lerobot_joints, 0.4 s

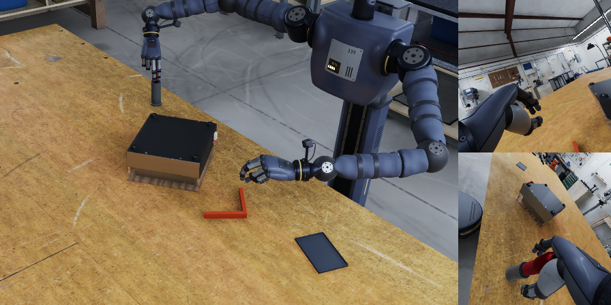R joints 56 91 -74 53 136 -79 -97, 351 -680 141, -5 -3 -100, 64 76 -6, 70, tips 15 4 124, 23 89 126, 6 89 125, -10 41 66, -21 39 60. L joints 55 41 -70 88 23 0 56, 666 67 188, 44 -62 -65, -62 31 -72, 9, tips 15 -35 124, 23 -59 125, 6 -59 125, -10 -40 66, -21 -39 59. Torso joints 674. Base. Camera 1729 898 1152, -64 -54 -55, -68 73 6
{"right_j1.pos": 55.9, "right_j2.pos": 91.1, "right_j3.pos": -73.8, "right_j4.pos": 52.8, "right_j5.pos": 136.4, "right_j6.pos": -78.7, "right_j7.pos": -97.0, "right_grip.pos": 73, "right_thumb_x.pos": 14.7, "right_thumb_y.pos": 4.0, "right_thumb_z.pos": 124.2, "right_index_x.pos": 23.2, "right_index_y.pos": 89.1, "right_index_z.pos": 125.7, "right_middle_x.pos": 6.3, "right_middle_y.pos": 89.4, "right_middle_z.pos": 125.2, "right_ring_x.pos": -9.8, "right_ring_y.pos": 40.5, "right_ring_z.pos": 65.5, "right_little_x.pos": -21.4, "right_little_y.pos": 39.1, "right_little_z.pos": 59.5, "left_j1.pos": 55.1, "left_j2.pos": 41.4, "left_j3.pos": -69.7, "left_j4.pos": 88.2, "left_j5.pos": 22.8, "left_j6.pos": 0.1, "left_j7.pos": 55.8, "left_grip.pos": 10, "left_thumb_x.pos": 15.4, "left_thumb_y.pos": -34.8, "left_thumb_z.pos": 124.3, "left_index_x.pos": 23.3, "left_index_y.pos": -59.1, "left_index_z.pos": 125.3, "left_middle_x.pos": 6.0, "left_middle_y.pos": -59.2, "left_middle_z.pos": 125.0, "left_ring_x.pos": -9.6, "left_ring_y.pos": -40.2, "left_ring_z.pos": 65.8, "left_little_x.pos": -21.4, "left_little_y.pos": -39.5, "left_little_z.pos": 59.4, "t1.pos": 673.8, "forward.pos": 0.0, "left.pos": 0.0, "turn_left.pos": 0.0}

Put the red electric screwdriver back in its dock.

{"right_j1.pos": 59.6, "right_j2.pos": 93.0, "right_j3.pos": -67.8, "right_j4.pos": 54.6, "right_j5.pos": 130.2, "right_j6.pos": -84.5, "right_j7.pos": -91.4, "right_grip.pos": 73, "right_thumb_x.pos": 14.8, "right_thumb_y.pos": 4.1, "right_thumb_z.pos": 124.2, "right_index_x.pos": 23.2, "right_index_y.pos": 89.3, "right_index_z.pos": 125.7, "right_middle_x.pos": 6.3, "right_middle_y.pos": 88.9, "right_middle_z.pos": 125.8, "right_ring_x.pos": -9.9, "right_ring_y.pos": 40.6, "right_ring_z.pos": 65.5, "right_little_x.pos": -21.1, "right_little_y.pos": 39.2, "right_little_z.pos": 59.0, "left_j1.pos": 55.2, "left_j2.pos": 41.4, "left_j3.pos": -69.9, "left_j4.pos": 88.2, "left_j5.pos": 22.9, "left_j6.pos": 0.1, "left_j7.pos": 55.8, "left_grip.pos": 10, "left_thumb_x.pos": 15.3, "left_thumb_y.pos": -35.2, "left_thumb_z.pos": 124.4, "left_index_x.pos": 23.4, "left_index_y.pos": -59.2, "left_index_z.pos": 125.4, "left_middle_x.pos": 6.0, "left_middle_y.pos": -59.4, "left_middle_z.pos": 125.1, "left_ring_x.pos": -9.7, "left_ring_y.pos": -40.9, "left_ring_z.pos": 65.2, "left_little_x.pos": -21.2, "left_little_y.pos": -39.6, "left_little_z.pos": 59.6, "t1.pos": 673.8, "forward.pos": 0.0, "left.pos": 0.0, "turn_left.pos": 0.0}
